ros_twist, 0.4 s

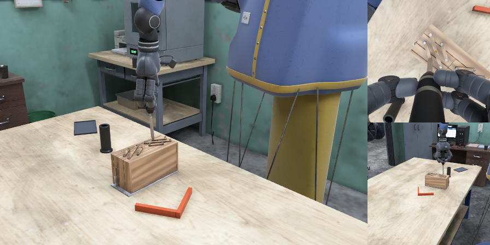R 597 93 234, -1 -6 -100, 55 83 -6, 15, tips 0 -24 159, 15 15 158, -15 14 160. Base. Camera 939 1100 593, -39 -85 -37, -91 41 0

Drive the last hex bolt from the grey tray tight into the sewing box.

twist: {linear: {x: 0.000, y: 0.000, z: 0.000}, angular: {x: 0.00, y: 0.00, z: 0.00}}
gripper: {position: 0.000}
thumb: {thumb_x: 0.000, thumb_y: 0.000, thumb_z: 0.000}
index: {index_x: 0.000, index_y: 0.000, index_z: 0.000}
middle: {middle_x: 0.000, middle_y: 0.000, middle_z: 0.000}
cmd_vel: {linear: {x: 0.000, y: 0.000}, angular: {z: 0.000}}
